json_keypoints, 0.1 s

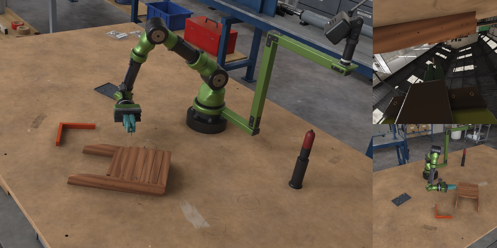R 390 25 868, 42 91 -2, -91 42 0, 6. Camera 1159 1131 1696, -59 -63 -51, -77 62 11
{"arm": {"points": [339.1, -83.3, 870.5, 401.8, 19.8, 868.0, 378.2, 30.9, 868.0]}}

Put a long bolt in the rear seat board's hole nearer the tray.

{"arm": {"points": [340.2, -48.2, 851.9, 410.8, 49.0, 860.9, 393.4, 59.5, 860.8]}}
